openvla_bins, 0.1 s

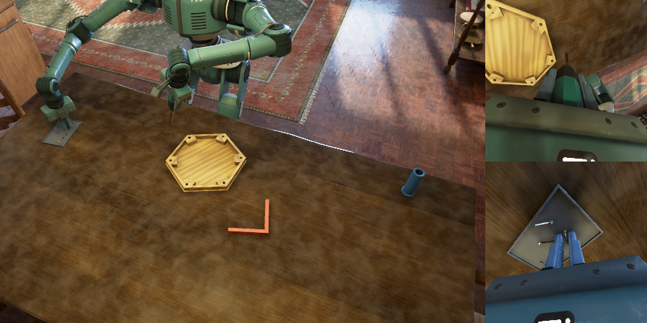R -722 -146 1548, 0 64 77, 74 -51 43, 10. L -231 -200 1260, -24 41 88, -57 -79 21, 34. Base. Camera 1111, 0 -64 -77

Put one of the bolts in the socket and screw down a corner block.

128 128 129 128 128 128 24 128 128 128 128 128 128 0 128 128 128
